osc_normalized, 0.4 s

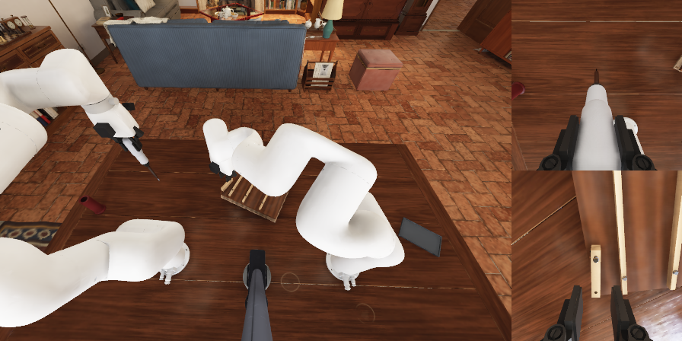R 372 147 128, 0 0 -100, -54 -84 0, 28. L 349 440 337, 0 0 -100, 0 -100 0, 34. Camera -87 2 799, 59 2 -81, 3 -100 0

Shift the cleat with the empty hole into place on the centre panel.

[-0.001, 0.010, -0.179, 0.001, -0.011, 0.000, 0.37, 0.000, 0.000, 0.000, 0.000, 0.000, 0.000, 1.00]
